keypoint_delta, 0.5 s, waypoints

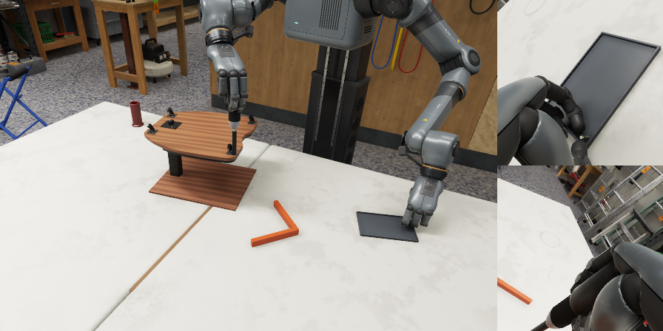R -28 322 776, 0 99 -11, 33 -10 -94, 16, tips 8 31 122, 25 66 124, 6 62 123, -14 43 57. L 465 642 740, 7 99 15, 45 -17 87, 2, tips 17 -33 107, 25 -60 109, 6 -44 75, -13 -40 67. Base. Camera 1406, 1 54 84, 100 -2 0

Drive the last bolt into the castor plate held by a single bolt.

R498501497506499485496502514t513534485i499486496m500485493r500500500 L499501497502500505498502497t500500500i500500500m500500499r500500500 B500500500
